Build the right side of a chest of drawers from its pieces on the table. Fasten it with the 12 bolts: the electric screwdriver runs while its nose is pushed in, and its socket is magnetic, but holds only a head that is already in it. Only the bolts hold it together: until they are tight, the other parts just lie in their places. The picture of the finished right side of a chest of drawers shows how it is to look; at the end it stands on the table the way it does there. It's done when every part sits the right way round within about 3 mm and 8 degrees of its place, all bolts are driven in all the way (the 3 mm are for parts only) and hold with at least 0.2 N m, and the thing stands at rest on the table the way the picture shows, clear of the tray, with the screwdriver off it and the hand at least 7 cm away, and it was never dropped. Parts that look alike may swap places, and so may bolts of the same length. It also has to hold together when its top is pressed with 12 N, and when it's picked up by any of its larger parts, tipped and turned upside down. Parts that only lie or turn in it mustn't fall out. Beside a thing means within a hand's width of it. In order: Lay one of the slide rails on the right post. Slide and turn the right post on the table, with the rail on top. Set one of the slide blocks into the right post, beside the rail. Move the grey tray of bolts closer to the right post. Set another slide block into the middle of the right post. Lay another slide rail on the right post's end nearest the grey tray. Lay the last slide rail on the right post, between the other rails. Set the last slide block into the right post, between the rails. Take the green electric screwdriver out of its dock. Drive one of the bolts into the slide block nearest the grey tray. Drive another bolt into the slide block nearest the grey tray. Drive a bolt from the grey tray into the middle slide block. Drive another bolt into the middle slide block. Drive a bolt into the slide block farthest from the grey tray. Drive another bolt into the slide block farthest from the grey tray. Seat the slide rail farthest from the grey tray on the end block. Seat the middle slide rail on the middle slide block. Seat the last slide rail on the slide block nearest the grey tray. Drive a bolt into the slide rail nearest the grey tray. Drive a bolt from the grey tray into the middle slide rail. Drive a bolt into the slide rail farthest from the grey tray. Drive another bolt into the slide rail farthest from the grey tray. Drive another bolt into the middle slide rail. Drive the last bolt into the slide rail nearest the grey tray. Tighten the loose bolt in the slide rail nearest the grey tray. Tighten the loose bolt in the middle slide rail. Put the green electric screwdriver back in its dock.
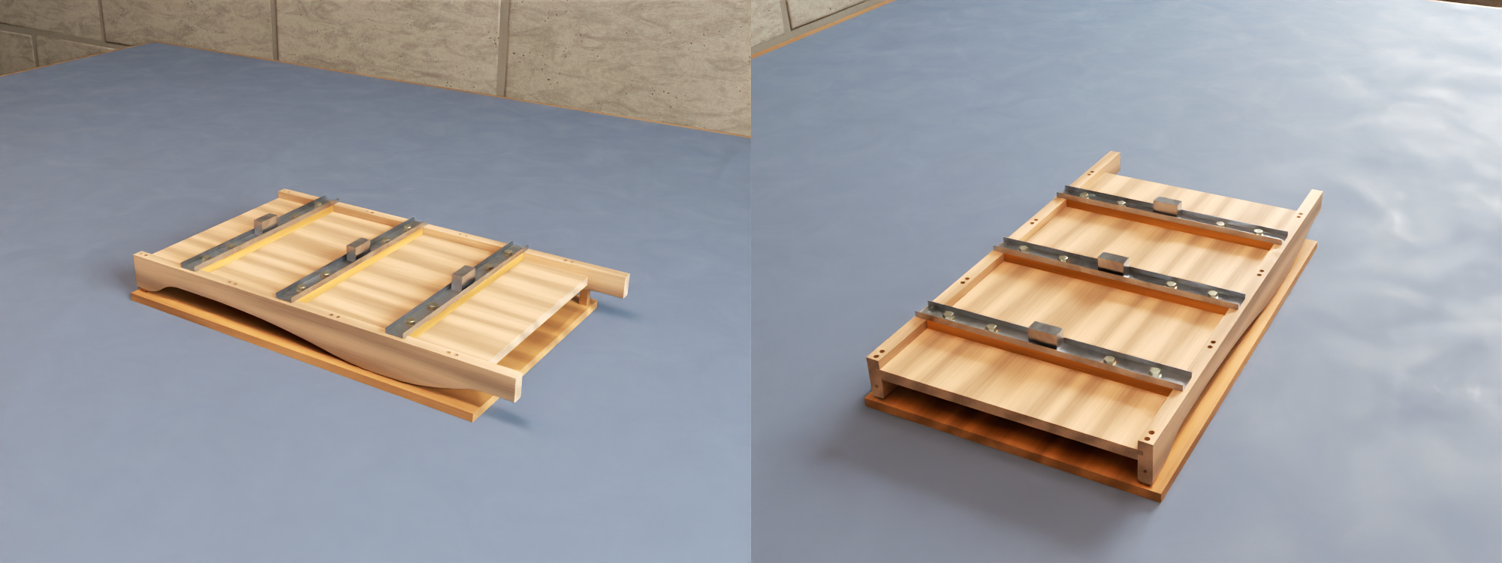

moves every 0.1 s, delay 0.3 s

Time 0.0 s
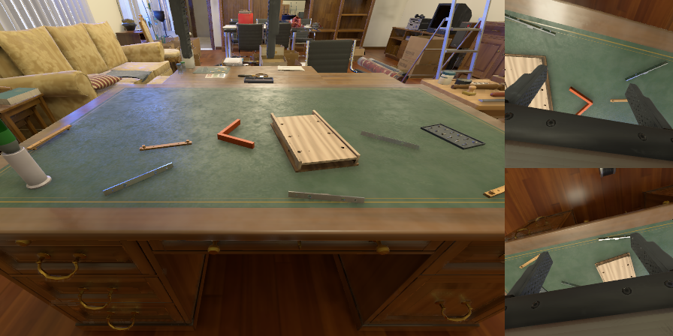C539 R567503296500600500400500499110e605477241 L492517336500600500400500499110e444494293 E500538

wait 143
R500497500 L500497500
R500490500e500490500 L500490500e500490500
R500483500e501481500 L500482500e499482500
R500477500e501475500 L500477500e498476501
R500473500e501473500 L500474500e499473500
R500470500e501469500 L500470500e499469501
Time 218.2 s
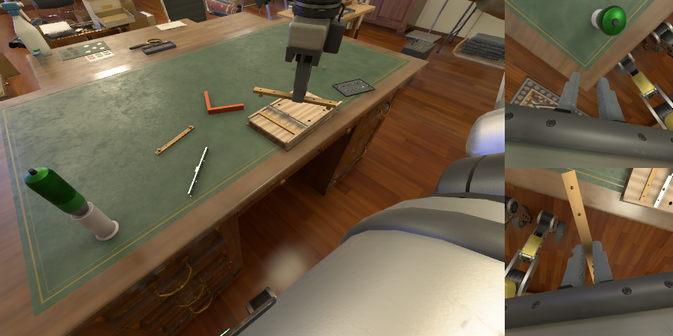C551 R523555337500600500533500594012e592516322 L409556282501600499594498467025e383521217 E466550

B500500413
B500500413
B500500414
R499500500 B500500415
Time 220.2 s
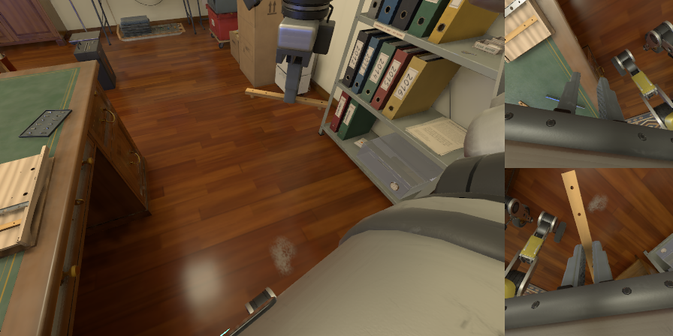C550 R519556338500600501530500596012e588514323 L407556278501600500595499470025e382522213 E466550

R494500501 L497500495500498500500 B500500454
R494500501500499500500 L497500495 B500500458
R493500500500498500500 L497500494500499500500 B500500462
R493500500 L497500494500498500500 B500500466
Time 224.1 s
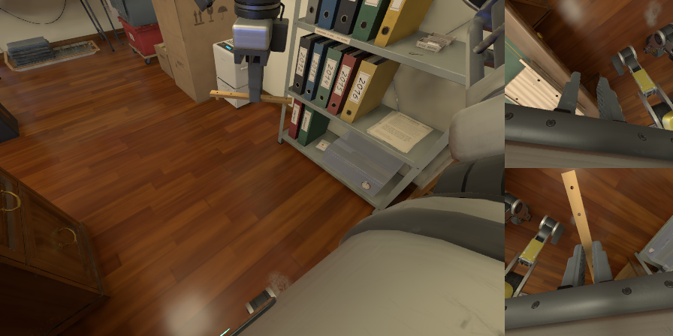C550 R502556338500600501516499599012e577508326 L400556264501600500599499484025e383524195 E466550

R501500500 B553501511
R502500499 L501500501500501500500 B547501510
R503500499500501500500 L501500502 B539500508
R504500500 L501500503 B531500507
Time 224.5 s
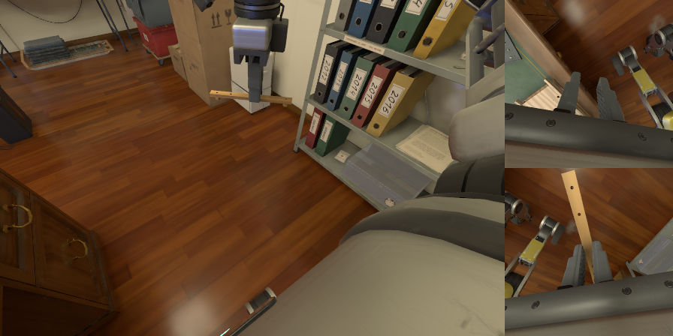C551 R503556338500600501516499599012e576508327 L400556264501600500599499484025e383524195 E466550

R504499500 L502499502500501500500 B523500505
R503499499 L502499502 B514500503
R503499499500501500500 L502499502
R504500499 L502499502500501500500
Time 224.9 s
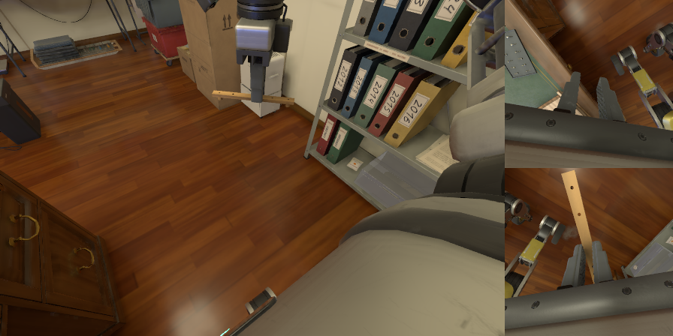C551 R504556338500600500517500598012e576509328 L400556265501600500599499483025e382524197 E466550

R504500499500501500500 L501499502
hold
L500501501
hold
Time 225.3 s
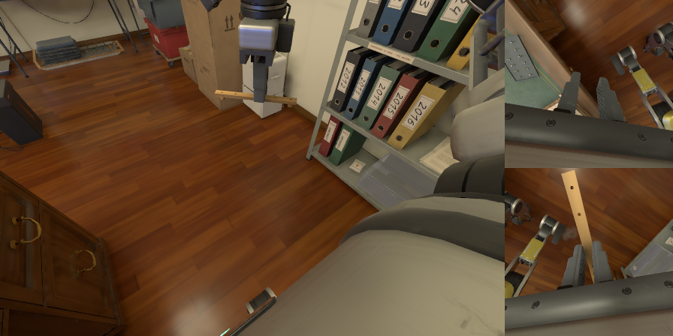C550 R505556338500600501518500598012e576509329 L401556266501600500598499481025e381523200 E466550

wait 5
B500500501
R498500500 L499500498 B501500506
R495500500500499500500 L498500495500499500500 B503500513
R491500500500498500500 L496500492500497500500 B505500520
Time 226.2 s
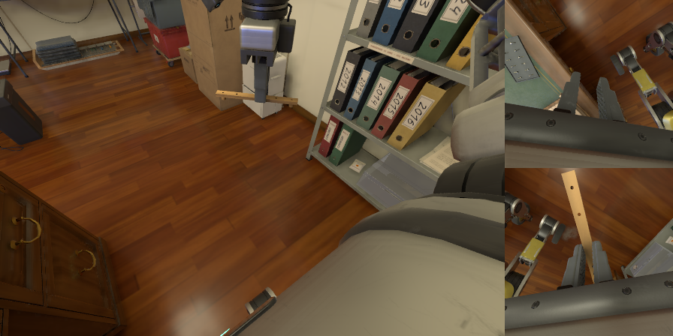C550 R505556338500600500519500598012e576509329 L401556266501600500598499481025e381523200 E466550

R488500500500497500500 L495500490500497500500 B507500526
R488500499500497500500 L496500489500497500500 B509500532
R488500499500497500500 L496500489500497500500 B510500538
R488500499500497500500 L496501489500497500500 B511501544
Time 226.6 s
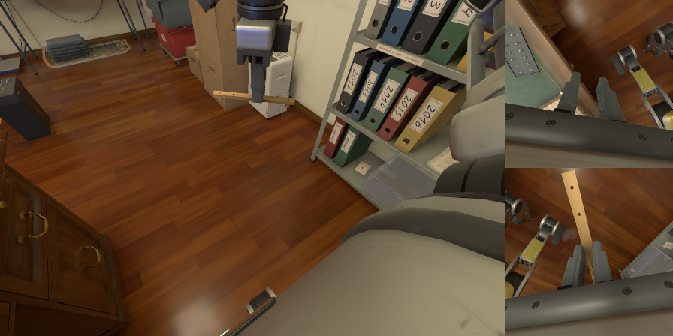C550 R503556338500600500517500598012e575509329 L400556264501600500599499483025e381524198 E466550

R489500499500497500500 L496500489500497500500 B512501550
R489500499500497500500 L496500490 B514501555
R490500500500497500500 L497500491500498500500 B515501560
R491500500 L498500491499497500500 B516501565
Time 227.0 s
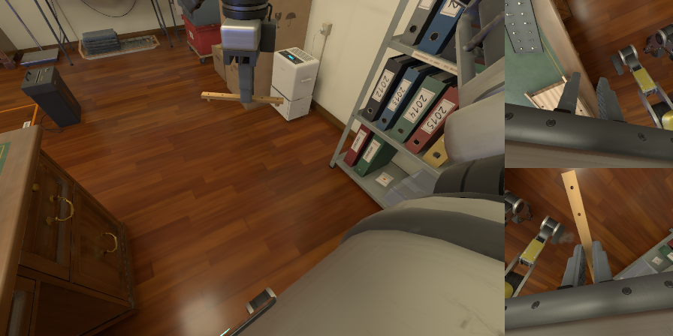C551 R498556338500600500513500599012e569507331 L398556259501600500599499488025e381524193 E466550

R491500499500498500500 L497500491 B517501569
R492500499 L498500492500498500500 B518501573
R493500499500498501500 L498500494 B519501576
R494500499 L498500494500498500500 B520501578
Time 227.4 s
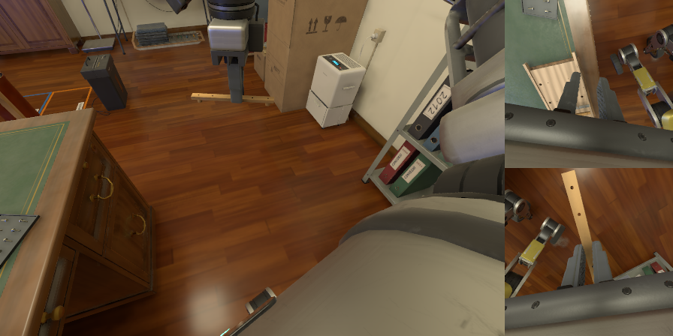C551 R494556338500600500509500600012e565507332 L397556255501600500600499492025e382525189 E466550

R495500499501499500500 L499500495 B521501580
R495500499501499500500 L499500496500499500500 B521502582
R495500499500499500500 L498500496500499500500 B521502584
R496500499500499500500 L498500496 B521502585
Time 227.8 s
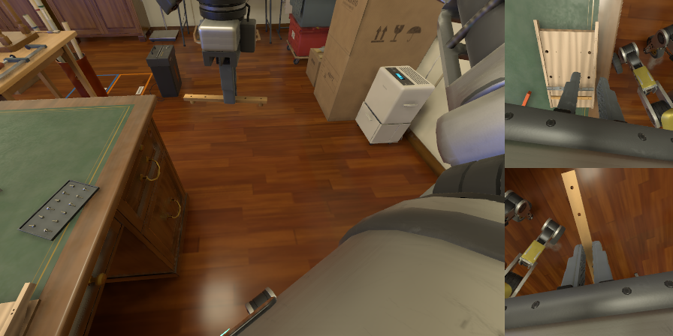C550 R491556337500600500506500600012e563506332 L396556252501600500600499494025e382525186 E466550

R498500500500499500500 L500500497 B521502585
B521502584
L500500500 B521501583
R502500500 L500500502 B520501581
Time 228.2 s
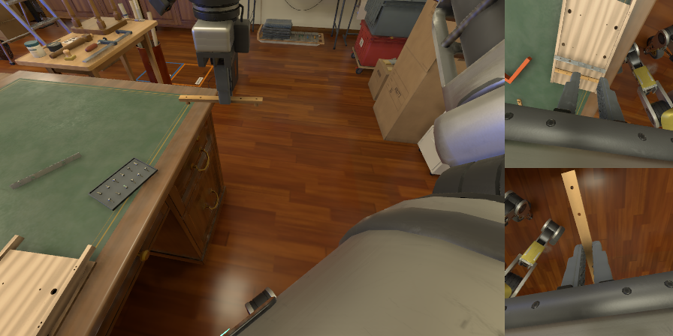C550 R489556337500600500505500600012e561506333 L396556251501600500600499495025e383525184 E466550

R503500500 L501500503 B520501579
R503499500500501500500 L501500503 B519502577
R503500500 L500501503500501500500 B519502575
R504500500500501500500 L501501503 B518501571
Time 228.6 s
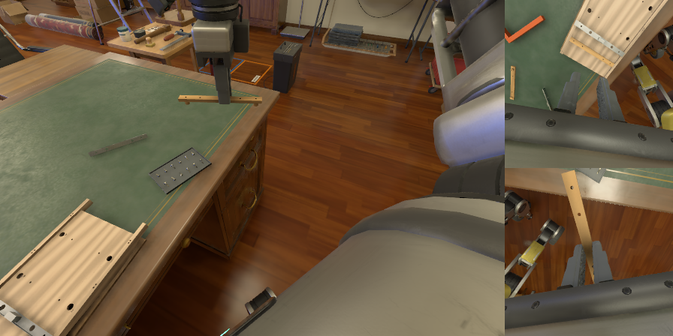C551 R489556337500600500504500600012e561506333 L396556250501600500600499495025e383525184 E466550

R506500501500502500500 L502500505500501500500 B517501567
R508500501 L502499507500502500500 B515501562
R508500501500502500500 L501500507500502500500 B514501557
R508500501500502500500 L502500508500502500500 B513500552
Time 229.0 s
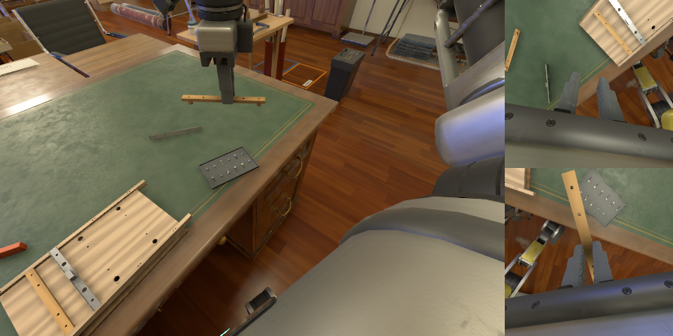C550 R490556337500600500505500600012e562506333 L396556252501600500600499495025e383525185 E466550

R509500501500502500500 L503500509500502500500 B512500547
R509500501500502500500 L503500509500502500500 B511500542
R509499500500503500500 L503500508500503500500 B509500536
R510500500500503500500 L503500509500503500500 B507500529
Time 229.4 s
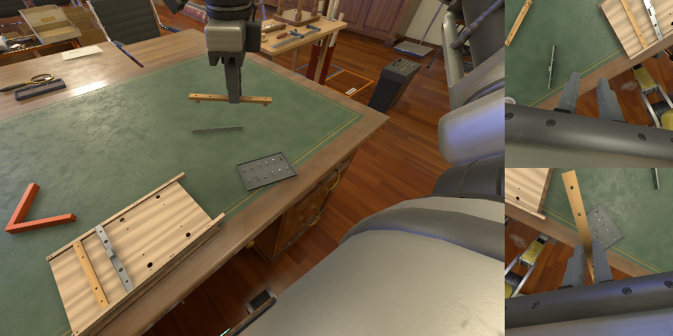C550 R493556338500600500509500600012e565507332 L397556255501600500600499492025e382525189 E466550

R512500500500503500500 L504499510500503500500 B506501522
R512500501500503500500 L504499511500503500500 B504500516
R511500501500503500500 L504500511500503500500 B502500510
R512500501500503500500 L505500511500503500500
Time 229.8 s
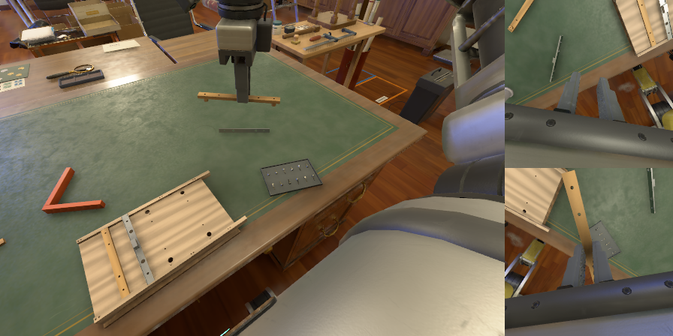C551 R498556338500600500512500599012e569508331 L398556259501600500599499488025e381525193 E466550

R512500500500502500500e511500495 L505500510500503500500
R509500500500502500500 L503500508
R505500500 L502500505
hold
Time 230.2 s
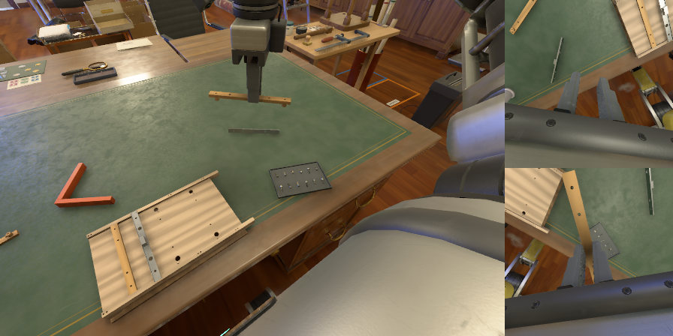C550 R503556338500600500517500599012e574509330 L400556264501600500599499483025e381524198 E466550

hold
hold
hold
hold
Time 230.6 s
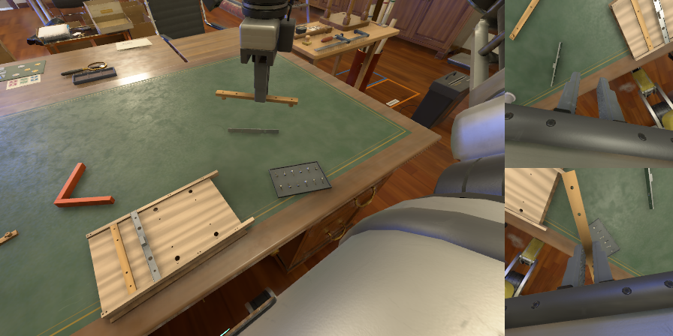C550 R505556338500600500519500598012e576509329 L401556266502600500598498482025e381524201 E466550

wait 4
R499501499500499500500
R498502498500497500500
R495503497500494500500
R492505495500490500500
R489507492500486500500
R487509489500484500500
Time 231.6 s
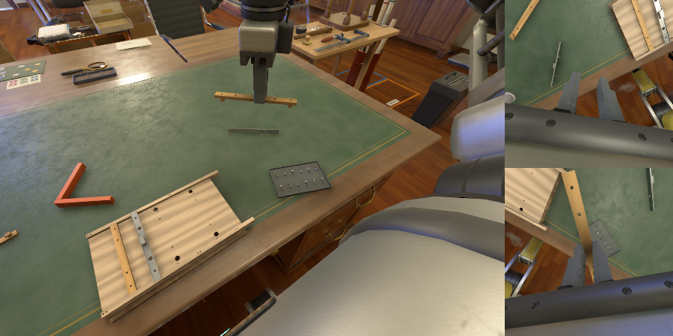C550 R504556338500600500516500599012e576509329 L401556266501600500598498482025e381524201 E466550

R486510488500482500500
R486510489500481500500
R487509489500482501500
R487509488500482501500
